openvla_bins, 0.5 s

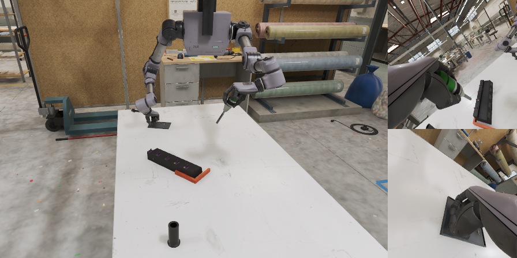R -291 -26 1883, 9 89 44, 33 -45 83, 0, tips 15 40 108, 21 51 109, 5 44 69, -11 41 61, -27 38 56. L 167 -121 1241, -49 76 43, 87 44 21, 29, tips 15 -24 124, 22 -68 125, 5 -67 125, -12 -43 56, -28 -40 51. Base. Camera 831, 2 -89 -45

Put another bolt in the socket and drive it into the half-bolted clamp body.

127 122 126 128 128 128 2 128 129 128 128 127 128 128 128 126 128 128 127 128 128 127 128 128 128 128 128 128 38 128 130 130 128 127 129 128 128 128 128 128 128 128 128 128 128 128 128
